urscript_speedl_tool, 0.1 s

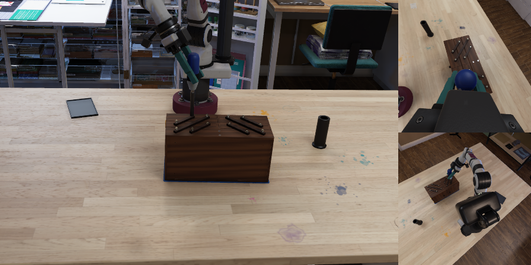R 16 521 1289, 54 82 -20, -36 0 -93, 35. Camera 808, 2 48 88, 100 -4 0

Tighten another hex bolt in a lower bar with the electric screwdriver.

speedl(in_tool([0.000, 0.000, 0.000, 0.00, 0.00, 0.00]), a=5)
rq_move(176)
